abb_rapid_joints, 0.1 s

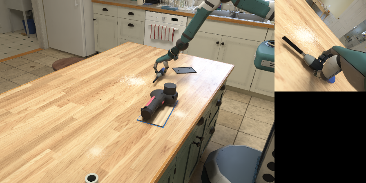R joints -7 62 92 -11 -2, 673 89 32, 0 -2 -100, 99 14 0, 26, tips 16 25 124, 24 66 125, 7 66 125. Torso joints 698. Base. Camera 78 1395 653, 45 -76 -47, -85 -52 4
MoveAbsJ [-7.0,62.5,91.9,-11.5,-1.7], vmax, fine, tool0;
g_MoveTo 26.1;
Set_thumb [15.7,25.2,123.8];
Set_index [24.4,66.0,125.2];
Set_middle [7.1,66.4,125.1];
Set_torso [697.7];
Set_base [0.0,0.0,0.0];

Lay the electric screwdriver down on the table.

MoveAbsJ [-6.7,64.0,90.6,-11.6,-1.6], vmax, fine, tool0;
g_MoveTo 11.1;
Set_thumb [18.8,56.9,111.9];
Set_index [20.9,49.6,120.0];
Set_middle [5.9,52.6,119.4];
